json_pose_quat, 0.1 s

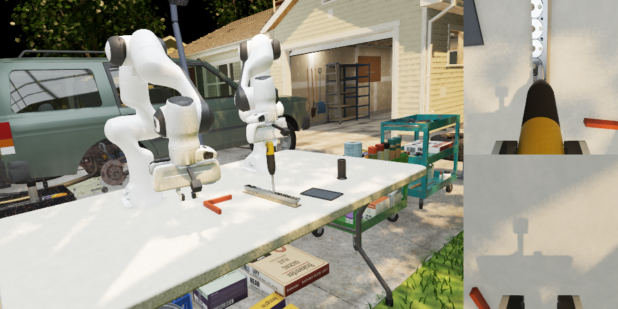R 570 -432 160, -13 4 -99, -26 -97 -1, 24. L 453 26 216, 6 0 -100, 0 -100 0, 33. Camera 1389 -882 447, -78 60 -19, 62 78 -8
{"right": {"position": [0.570, -0.432, 0.160], "rotation": [0.011, -0.989, 0.130, 0.066], "gripper": 0.024}, "left": {"position": [0.453, 0.026, 0.216], "rotation": [0.002, 1.000, -0.001, 0.030], "gripper": 0.033}}

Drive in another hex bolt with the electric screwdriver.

{"left": {"position": [0.452, 0.026, 0.210], "rotation": [0.002, 1.000, -0.001, 0.029], "gripper": 0.000}}
